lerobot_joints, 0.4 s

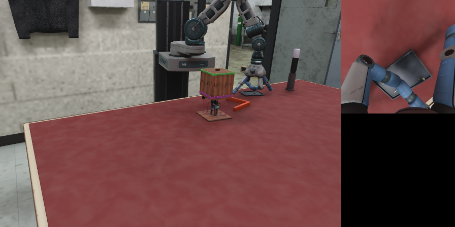R joints -9 -49 38 119 0 23 -126, 402 312 773, 1 0 -100, -100 -8 -1, 0, tips 0 -7 126, 120 0 142, 0 7 126, -120 0 142. Torso joints 587. Base. Camera 1627 -490 1169, -90 25 -36, 26 97 2
{"j1.pos": -9.3, "j2.pos": -48.9, "j3.pos": 37.7, "j4.pos": 119.4, "j5.pos": 0.1, "j6.pos": 22.6, "j7.pos": -126.4, "grip.pos": 0, "thumb_x.pos": 0.0, "thumb_y.pos": -6.7, "thumb_z.pos": 126.3, "index_x.pos": 119.6, "index_y.pos": 0.0, "index_z.pos": 142.0, "middle_x.pos": 0.0, "middle_y.pos": 6.9, "middle_z.pos": 126.3, "ring_x.pos": -119.6, "ring_y.pos": 0.0, "ring_z.pos": 142.1, "t1.pos": 587.3, "forward.pos": 0.0, "left.pos": 0.0, "turn_left.pos": 0.0}

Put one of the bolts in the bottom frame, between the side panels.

{"j1.pos": -9.3, "j2.pos": -48.9, "j3.pos": 37.2, "j4.pos": 119.4, "j5.pos": 0.1, "j6.pos": 23.2, "j7.pos": -126.5, "grip.pos": 0, "thumb_x.pos": 0.0, "thumb_y.pos": -6.1, "thumb_z.pos": 125.9, "index_x.pos": 108.3, "index_y.pos": 0.0, "index_z.pos": 150.3, "middle_x.pos": 0.0, "middle_y.pos": 4.4, "middle_z.pos": 124.1, "ring_x.pos": -108.3, "ring_y.pos": 0.0, "ring_z.pos": 150.4, "t1.pos": 587.4, "forward.pos": 0.0, "left.pos": 0.0, "turn_left.pos": 0.0}
